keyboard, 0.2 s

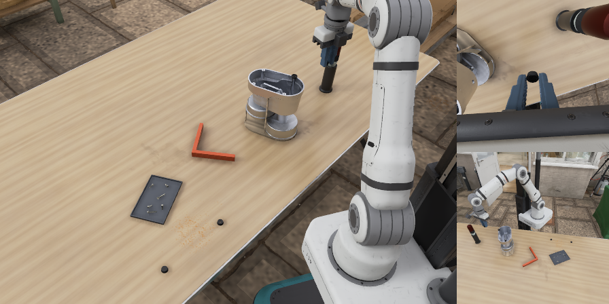R 314 727 1050, 1 100 0, 88 -1 48, 17. Base. Camera 1679, 1 74 67, 100 -1 0

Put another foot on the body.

> a41 r11 s16 e1 x3
